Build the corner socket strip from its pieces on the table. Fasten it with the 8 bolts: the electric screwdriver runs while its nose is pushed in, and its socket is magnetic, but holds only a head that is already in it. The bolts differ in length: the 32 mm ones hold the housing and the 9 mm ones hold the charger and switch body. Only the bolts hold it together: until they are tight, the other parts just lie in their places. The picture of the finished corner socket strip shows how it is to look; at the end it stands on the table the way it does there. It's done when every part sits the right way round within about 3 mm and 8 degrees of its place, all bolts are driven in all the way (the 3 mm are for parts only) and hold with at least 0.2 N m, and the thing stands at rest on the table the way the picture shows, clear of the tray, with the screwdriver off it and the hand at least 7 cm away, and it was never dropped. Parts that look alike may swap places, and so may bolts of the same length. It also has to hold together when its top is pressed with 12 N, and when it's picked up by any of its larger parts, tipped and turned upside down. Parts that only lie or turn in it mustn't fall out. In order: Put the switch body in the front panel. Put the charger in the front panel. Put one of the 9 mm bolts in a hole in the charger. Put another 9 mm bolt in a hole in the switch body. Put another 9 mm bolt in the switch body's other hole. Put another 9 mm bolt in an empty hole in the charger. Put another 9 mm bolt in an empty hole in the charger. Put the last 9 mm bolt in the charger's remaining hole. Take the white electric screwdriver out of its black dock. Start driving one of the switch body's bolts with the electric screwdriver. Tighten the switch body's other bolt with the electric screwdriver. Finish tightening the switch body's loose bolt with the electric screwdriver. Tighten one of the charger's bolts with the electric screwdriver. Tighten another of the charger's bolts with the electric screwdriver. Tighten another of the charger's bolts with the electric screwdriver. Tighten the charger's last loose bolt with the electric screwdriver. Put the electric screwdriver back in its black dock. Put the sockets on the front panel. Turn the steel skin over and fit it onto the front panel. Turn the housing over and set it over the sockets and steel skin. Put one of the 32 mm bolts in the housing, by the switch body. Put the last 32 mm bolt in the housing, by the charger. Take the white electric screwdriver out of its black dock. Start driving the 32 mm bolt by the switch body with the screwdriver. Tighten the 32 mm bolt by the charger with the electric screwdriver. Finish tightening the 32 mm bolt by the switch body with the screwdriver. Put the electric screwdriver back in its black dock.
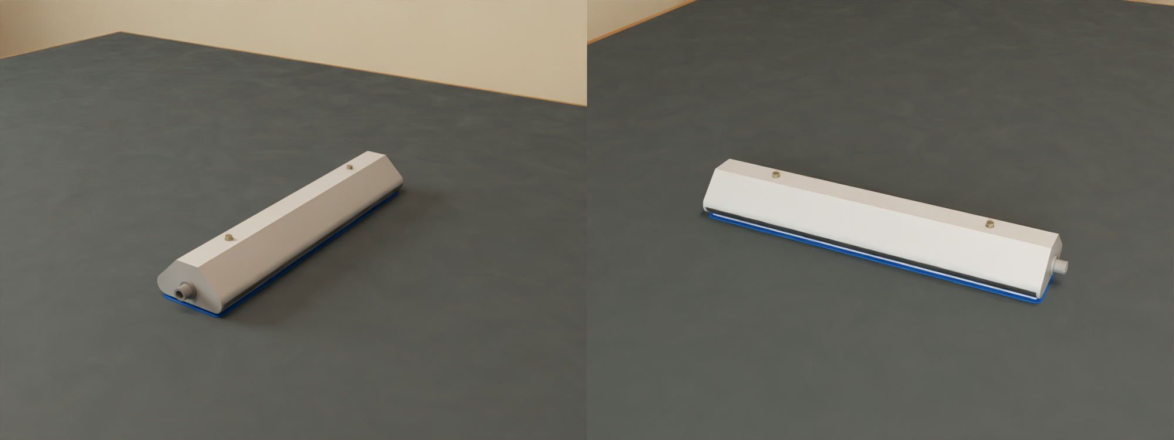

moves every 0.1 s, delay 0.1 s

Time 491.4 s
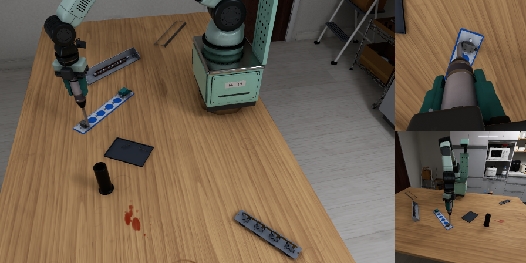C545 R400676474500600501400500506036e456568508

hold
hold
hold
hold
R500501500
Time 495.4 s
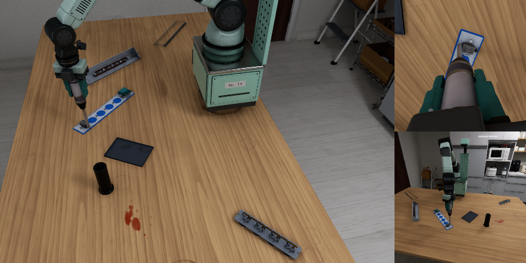C545 R400678474500600501400500506036e455569508

hold
hold
hold
hold
hold
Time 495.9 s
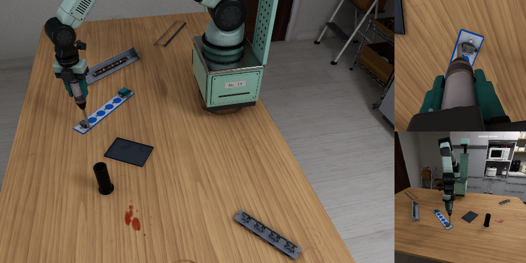C545 R400678474500600501400500506036e455569508

hold
hold
hold
hold
hold
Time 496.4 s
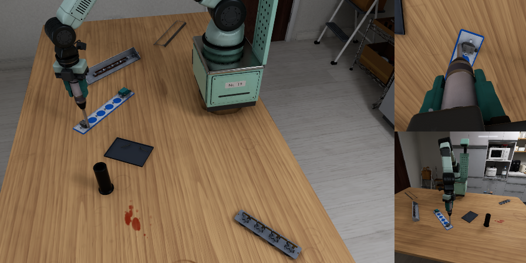C545 R400678474500600501400500506036e455569508

hold
hold
hold
hold
hold
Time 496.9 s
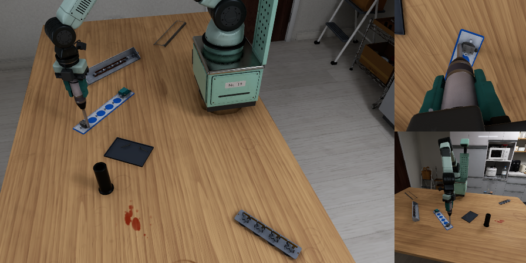C545 R400678474500600501400500506036e455569508

hold
hold
R501501501
R501500501
R500500500
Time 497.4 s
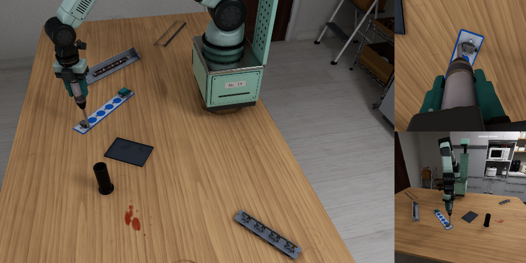C545 R400677474500600501400500506036e455569508

R500500500
hold
hold
R500503500
R500504500
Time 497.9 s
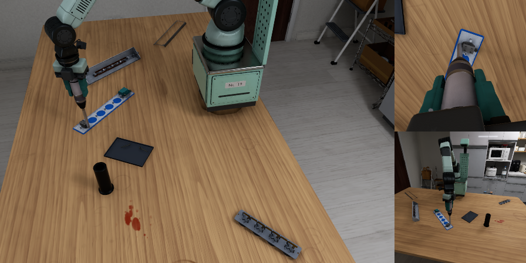C545 R400677474500600501400500506036e455568508

R500505500
R500505500
hold
hold
hold
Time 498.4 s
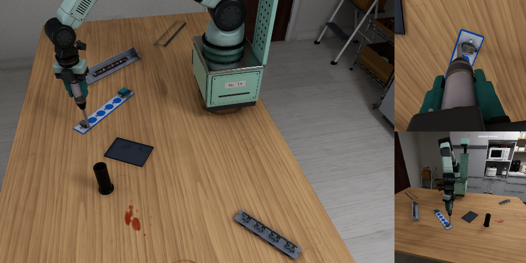C545 R400678474500600501400500506036e455569508

hold
hold
hold
hold
hold
